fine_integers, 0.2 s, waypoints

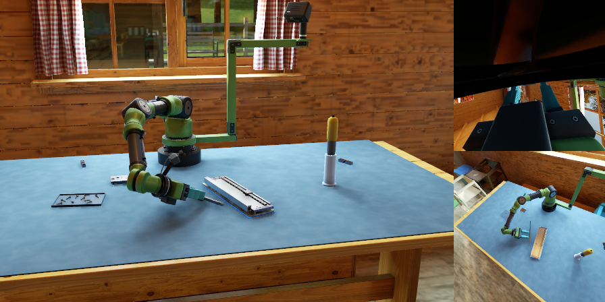R 439 0 27, -47 79 -40, -85 -53 -4, 43. Camera 1844 -194 570, -94 20 -28, 20 98 0
43929,-23,2746,-19737,10705,12619,4274

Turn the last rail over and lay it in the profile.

43774,214,2146,-19738,10704,12607,4274
